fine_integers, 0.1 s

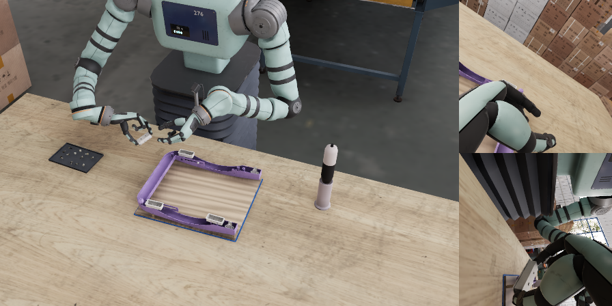R 370 -57 71, 13 66 -74, -74 56 37, 28, tips 12 12 105, 13 67 105, 6 38 55. L 432 52 161, 33 -91 -25, -89 -39 24, 18, tips 13 -18 105, 13 -60 106, 5 -36 63. Base. Camera 1512 696 1132, -71 -28 -64, -37 93 1
36966,-5664,7146,-10020,23998,8359,2769,1245,1183,10476,1285,6669,10544,564,3755,5498,43242,5167,16125,17598,-9319,11347,1800,1261,-1774,10489,1268,-6049,10565,493,-3619,6264,0,0,0

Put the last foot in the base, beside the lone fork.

38253,-4839,8361,-8322,24592,9708,1281,1255,1746,10406,1324,6094,10476,565,3706,5524,43263,5191,16145,17689,-9238,11299,1810,1272,-1768,10488,1254,-6058,10562,476,-3641,6187,-1,-1,0
